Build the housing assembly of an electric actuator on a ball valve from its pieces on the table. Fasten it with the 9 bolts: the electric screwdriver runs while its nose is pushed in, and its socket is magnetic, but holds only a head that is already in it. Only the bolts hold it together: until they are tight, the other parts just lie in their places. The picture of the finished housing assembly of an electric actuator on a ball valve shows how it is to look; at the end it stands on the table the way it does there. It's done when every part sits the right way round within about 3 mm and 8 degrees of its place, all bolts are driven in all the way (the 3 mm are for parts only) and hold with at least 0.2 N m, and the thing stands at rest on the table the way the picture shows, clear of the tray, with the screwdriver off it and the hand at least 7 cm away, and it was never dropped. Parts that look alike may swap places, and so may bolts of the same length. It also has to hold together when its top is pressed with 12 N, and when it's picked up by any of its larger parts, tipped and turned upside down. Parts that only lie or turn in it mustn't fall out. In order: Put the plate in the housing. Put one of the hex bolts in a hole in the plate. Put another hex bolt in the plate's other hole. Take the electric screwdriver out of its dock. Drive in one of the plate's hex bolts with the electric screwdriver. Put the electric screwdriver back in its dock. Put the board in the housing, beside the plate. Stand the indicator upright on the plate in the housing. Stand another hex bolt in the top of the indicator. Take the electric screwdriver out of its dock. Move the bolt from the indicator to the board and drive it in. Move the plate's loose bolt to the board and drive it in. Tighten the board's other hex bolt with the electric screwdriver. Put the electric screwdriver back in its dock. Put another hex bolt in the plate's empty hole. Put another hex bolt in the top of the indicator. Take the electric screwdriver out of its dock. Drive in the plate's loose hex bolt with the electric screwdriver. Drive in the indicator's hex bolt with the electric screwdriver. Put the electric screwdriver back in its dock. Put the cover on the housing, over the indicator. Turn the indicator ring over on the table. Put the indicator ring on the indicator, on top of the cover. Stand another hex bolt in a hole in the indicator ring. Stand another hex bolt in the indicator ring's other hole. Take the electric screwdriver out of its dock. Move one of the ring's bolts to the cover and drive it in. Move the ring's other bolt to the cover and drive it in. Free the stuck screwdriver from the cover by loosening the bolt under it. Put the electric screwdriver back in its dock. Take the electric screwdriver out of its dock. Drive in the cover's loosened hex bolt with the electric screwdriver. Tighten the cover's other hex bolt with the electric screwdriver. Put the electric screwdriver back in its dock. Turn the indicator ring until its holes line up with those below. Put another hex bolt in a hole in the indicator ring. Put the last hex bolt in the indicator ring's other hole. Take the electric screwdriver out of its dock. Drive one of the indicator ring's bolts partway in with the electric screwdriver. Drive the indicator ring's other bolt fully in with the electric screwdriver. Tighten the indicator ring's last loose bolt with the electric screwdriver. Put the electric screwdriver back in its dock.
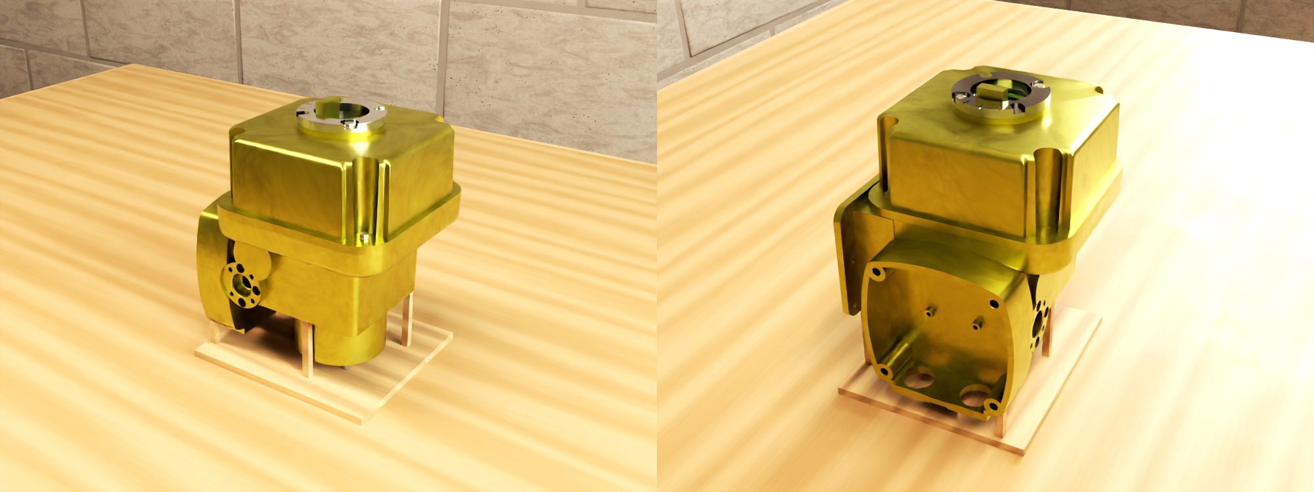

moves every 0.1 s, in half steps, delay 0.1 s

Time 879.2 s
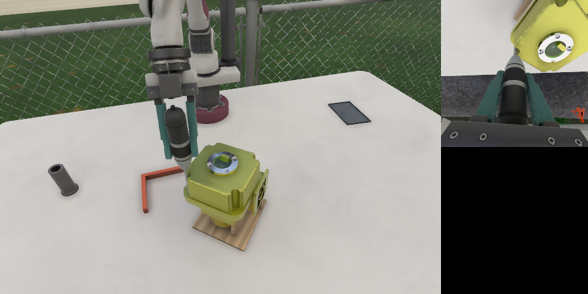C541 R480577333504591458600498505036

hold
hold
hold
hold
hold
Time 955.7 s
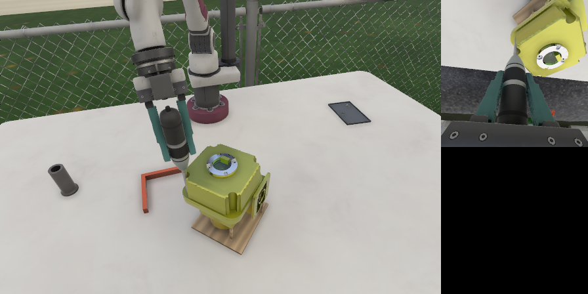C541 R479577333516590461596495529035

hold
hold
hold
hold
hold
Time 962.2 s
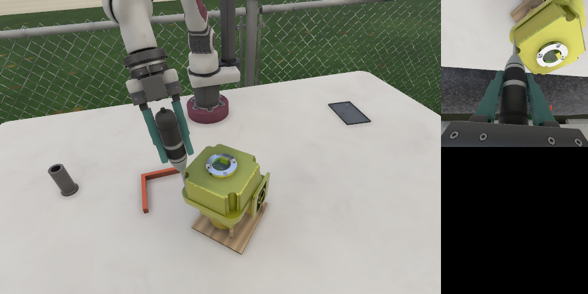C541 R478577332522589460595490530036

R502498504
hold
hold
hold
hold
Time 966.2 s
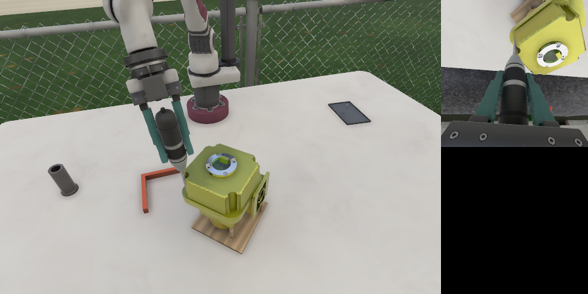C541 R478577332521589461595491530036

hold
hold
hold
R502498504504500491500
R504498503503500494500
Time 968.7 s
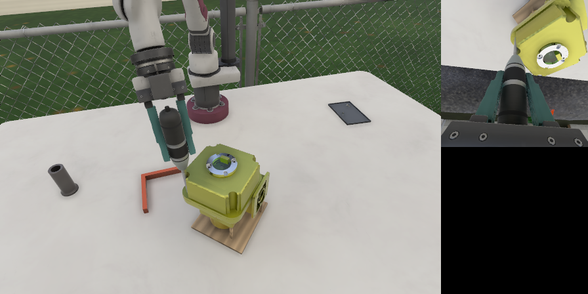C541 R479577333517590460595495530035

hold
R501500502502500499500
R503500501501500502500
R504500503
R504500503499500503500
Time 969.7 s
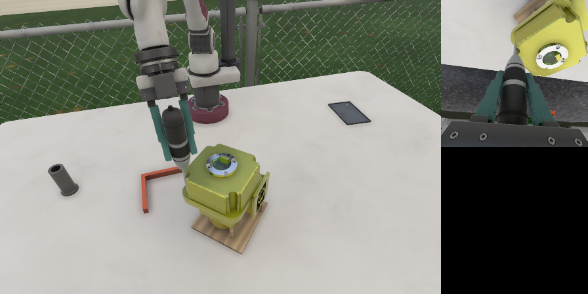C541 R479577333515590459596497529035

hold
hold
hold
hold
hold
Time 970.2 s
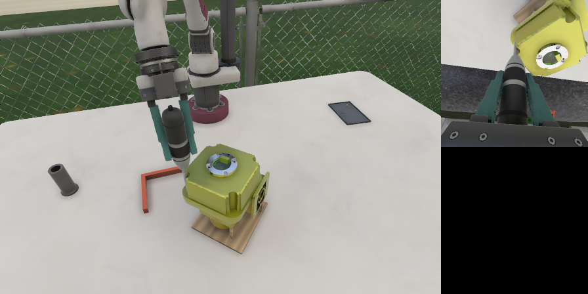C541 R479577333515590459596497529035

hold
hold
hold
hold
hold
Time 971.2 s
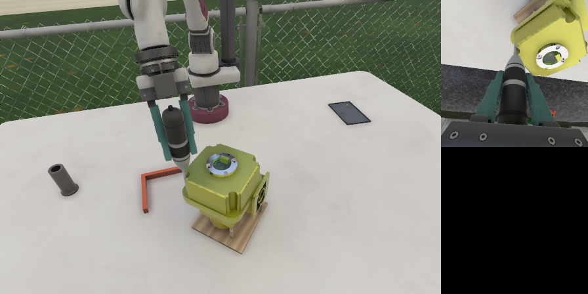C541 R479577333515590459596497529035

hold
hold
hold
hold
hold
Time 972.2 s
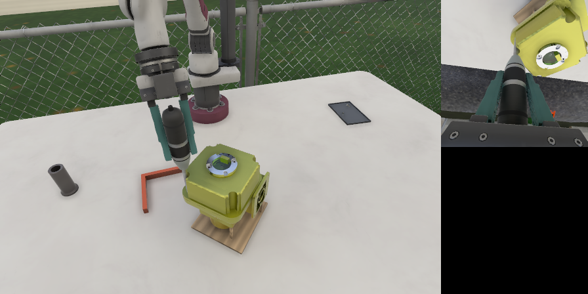C541 R479577333515590459596498529035

hold
hold
hold
hold
hold
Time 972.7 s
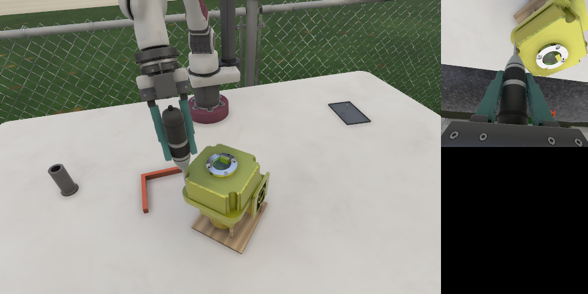C541 R479577333515590459596498529035

hold
hold
hold
hold
hold
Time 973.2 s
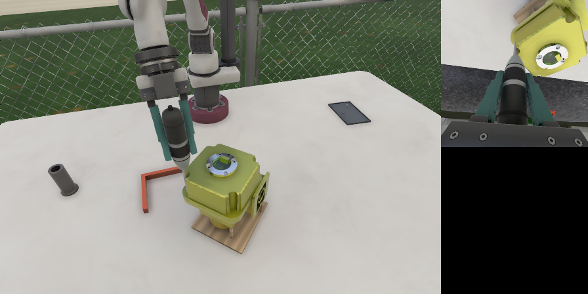C541 R479577333515590460596498529035

hold
hold
hold
hold
hold
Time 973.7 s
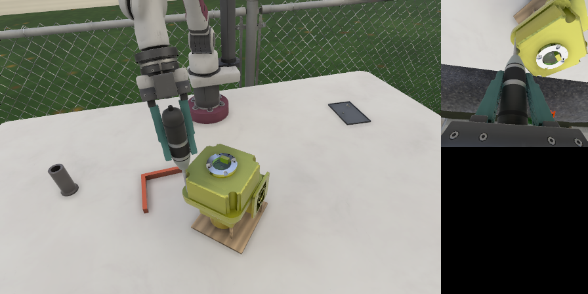C541 R479577333515590460596498529035

hold
hold
hold
R500502500
hold
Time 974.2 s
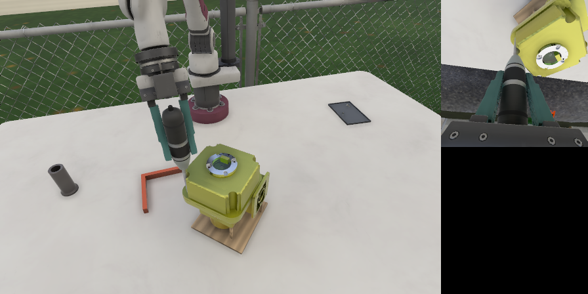C541 R479577333515590460596497529035

R500504500
hold
hold
hold
hold
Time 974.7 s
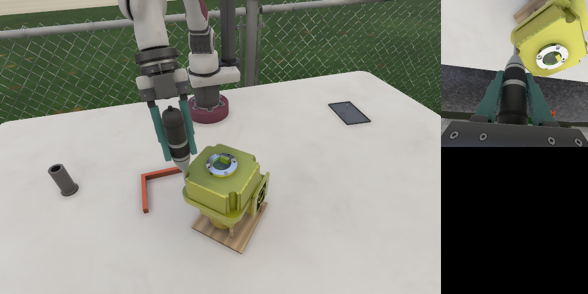C541 R479577333515590460596497529035

hold
hold
hold
hold
hold
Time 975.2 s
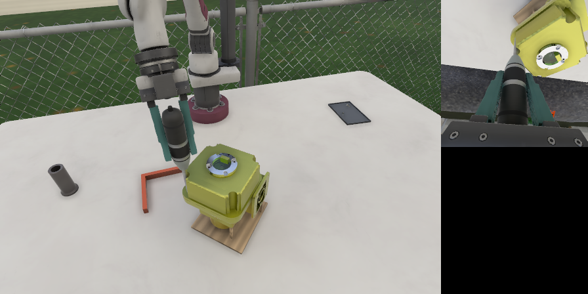C541 R479577333515590460596497529035

R500504500
hold
R500506500
hold
hold
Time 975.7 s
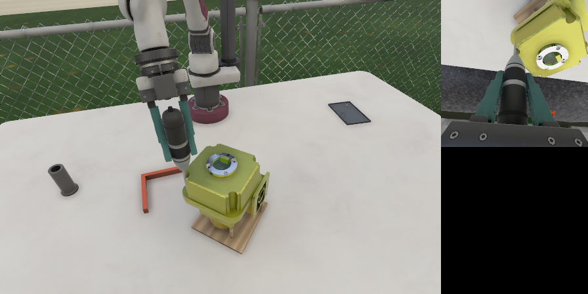C541 R479577333515590460595497530035

hold
hold
R500506500
hold
R500506500
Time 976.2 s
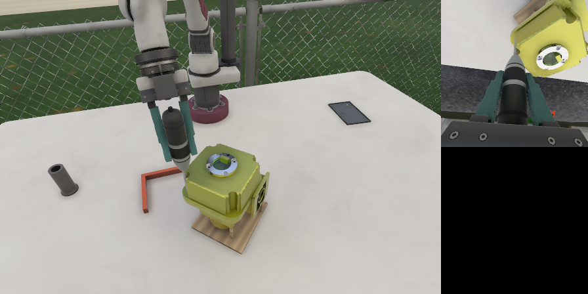C541 R479577333515590460596497529035

hold
hold
hold
hold
hold
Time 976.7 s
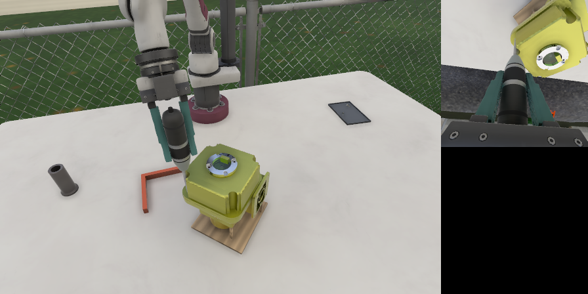C541 R479577333515590460596497529035

hold
hold
hold
hold
hold
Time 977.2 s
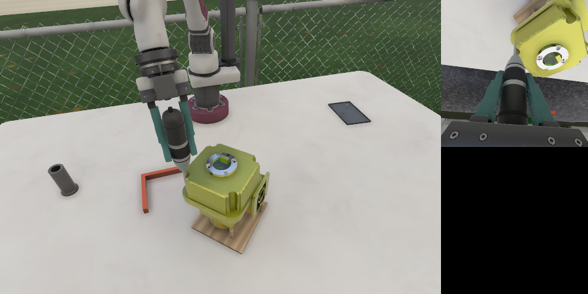C541 R479577333515590460596497529035

hold
hold
hold
hold
hold
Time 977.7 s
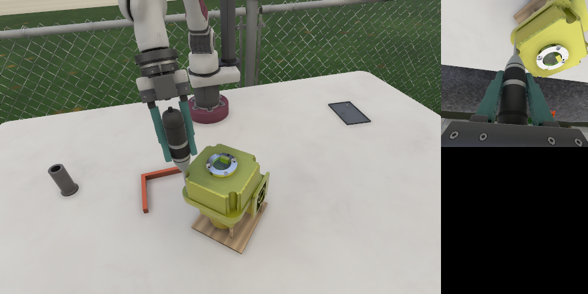C541 R479577333515590460596497529035

hold
hold
hold
hold
hold
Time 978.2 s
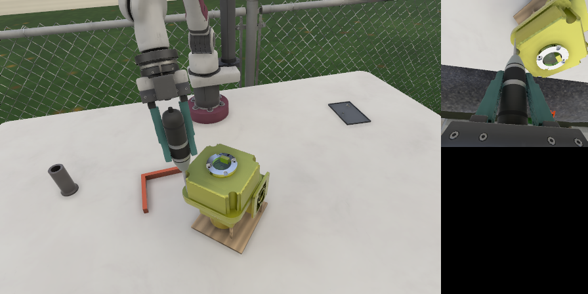C541 R479577333515590460596497529035

hold
hold
R500504500
R502502499
R502500499
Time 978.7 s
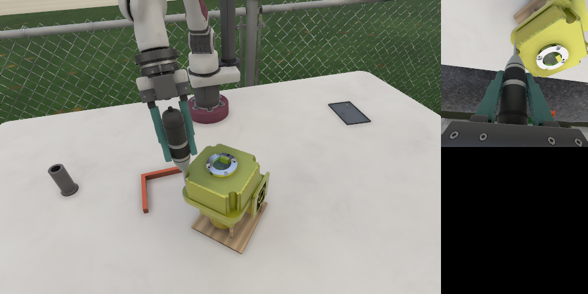C541 R479577333515590460596497529035

hold
R500500500500500500500
R500498500
hold
hold
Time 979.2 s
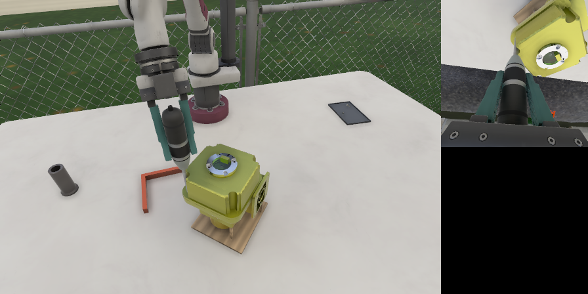C541 R479577333515590460596497529035

hold
hold
hold
hold
hold
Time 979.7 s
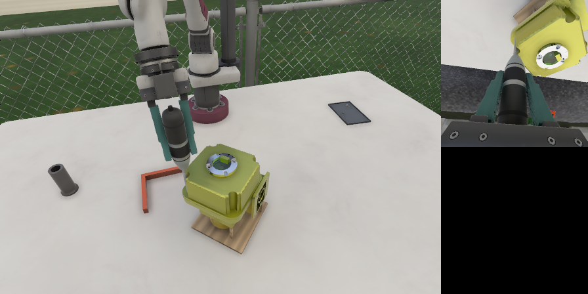C541 R479577333515590460596497529035

hold
hold
hold
hold
hold
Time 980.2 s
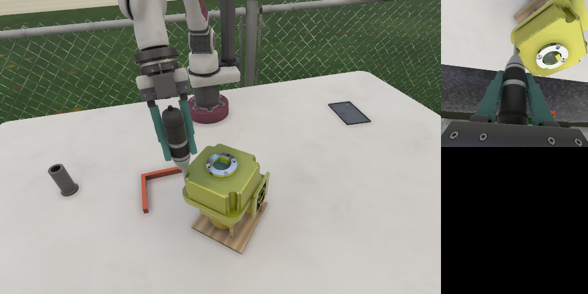C541 R479577333515590460596497529035

hold
hold
hold
hold
hold
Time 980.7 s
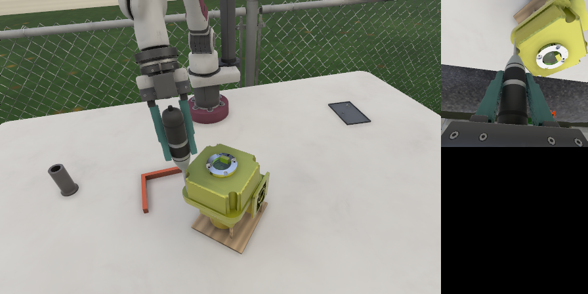C541 R479577333515590460596497529035

hold
hold
hold
hold
hold
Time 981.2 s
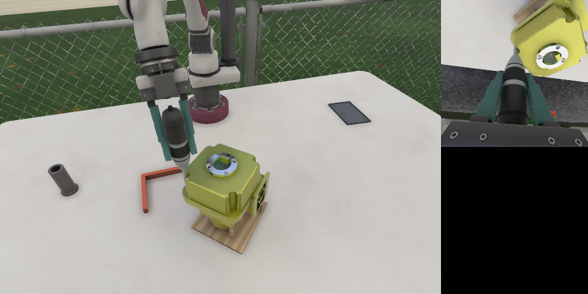C541 R479577333515590460596497529035

hold
hold
hold
hold
hold
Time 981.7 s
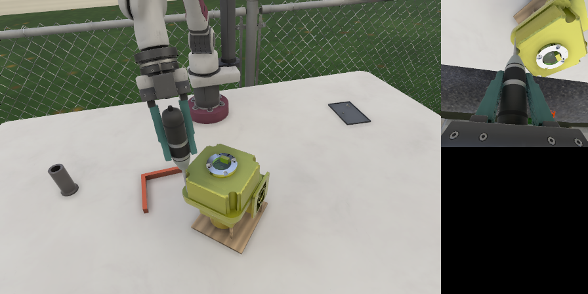C541 R479577333515590460596497529035

hold
hold
hold
hold
hold
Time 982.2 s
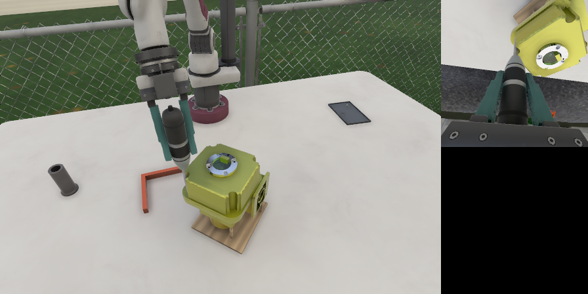C541 R479577333515590460596497529035

hold
hold
hold
hold
hold
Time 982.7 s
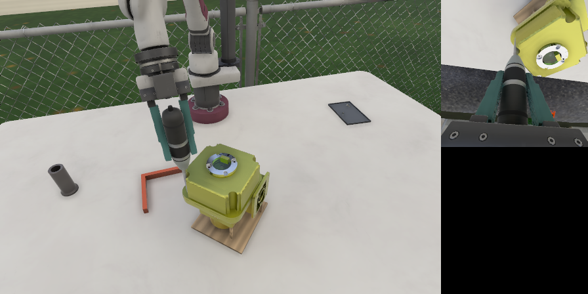C541 R479577333515590460596497529035

hold
hold
hold
hold
hold
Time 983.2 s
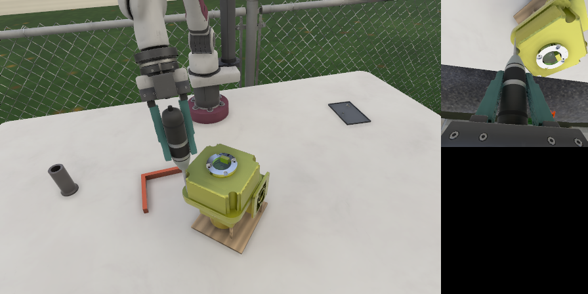C541 R479577333515590460596497529035

hold
hold
hold
hold
hold
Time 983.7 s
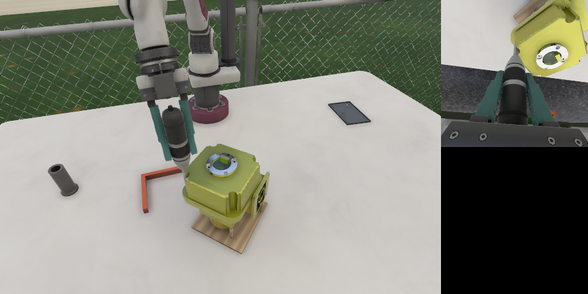C541 R479577333515590460596497529035

hold
R503498501499500503500
R503496501500500504500
R503496501
R503496501499500503500
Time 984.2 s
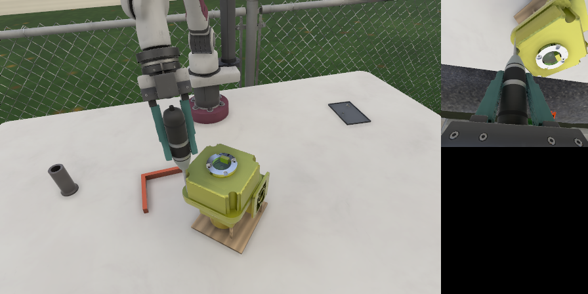C541 R480577333514590460596498529035

hold
hold
R502496499
hold
hold
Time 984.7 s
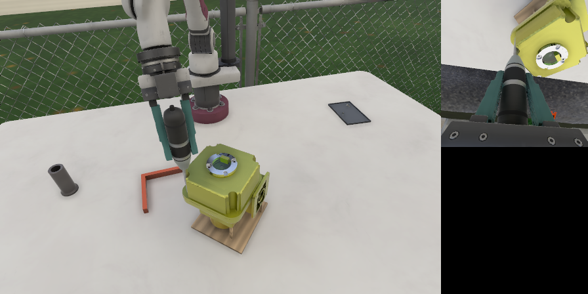C541 R480577333514591460596499529035

hold
hold
R503496501498500505500
R504496500
R504496500498498508500
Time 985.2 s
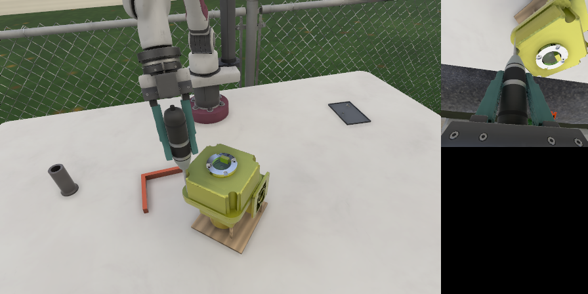C541 R480577333513591460596499529035

R503496501498498508500
hold
hold
R502496499498500508500
hold
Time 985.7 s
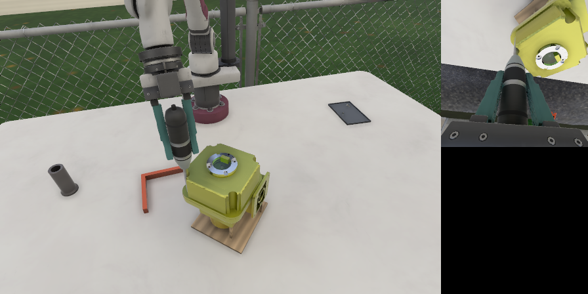C541 R480577333512591460596500529035

hold
hold
hold
hold
hold
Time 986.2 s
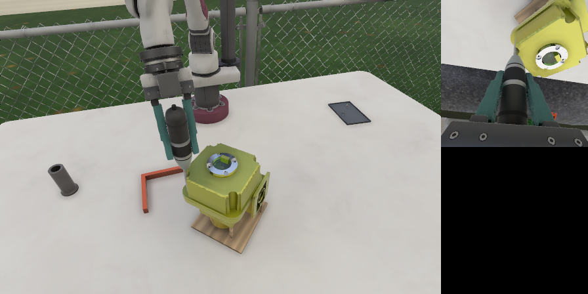C541 R480577333512591460596500529035

R503498501497500511500
hold
R503498501496498514500
hold
hold
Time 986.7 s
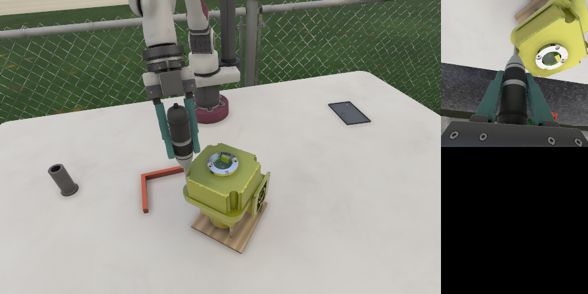C541 R481576334511591459596501529035

hold
hold
hold
hold
hold
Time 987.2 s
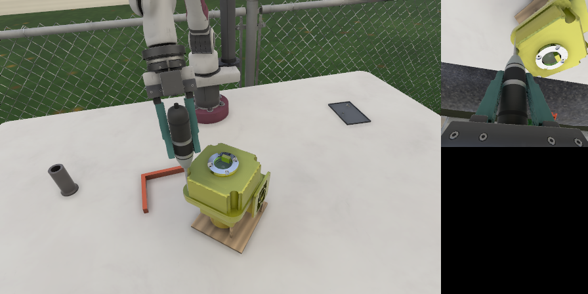C541 R481576334511591459596501529035

R497502499496500509500
R495502498497500506500
R495502498500500504500
R497502499499500503500
R500500500499500503500
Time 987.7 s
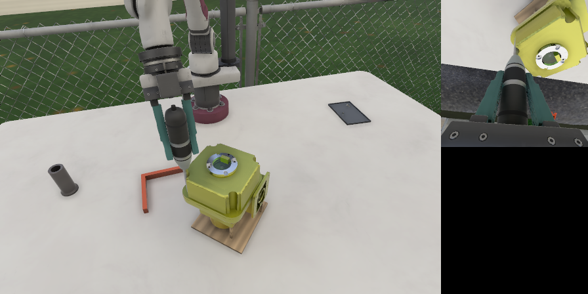C541 R480577333513590459596499529035

hold
hold
hold
hold
hold
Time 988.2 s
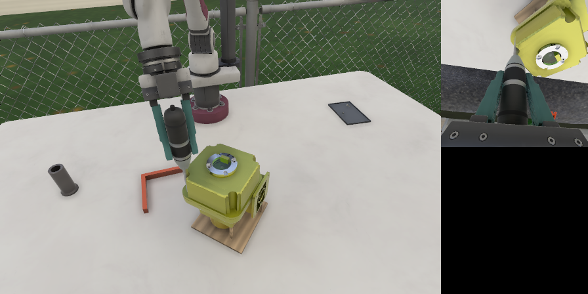C541 R480577333513590460596499529035

hold
hold
R499500498499498503500
R499500498500498500500
R499500498499500498500
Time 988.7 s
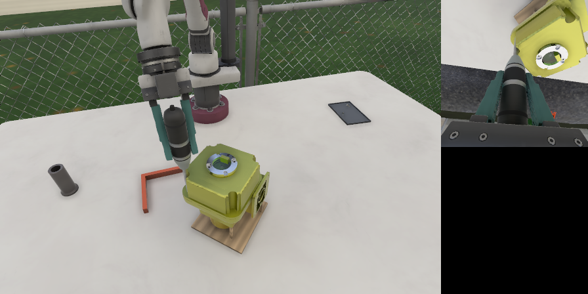C541 R480577333514591460596498530035

R499500498
R499498498500500500500
hold
hold
hold
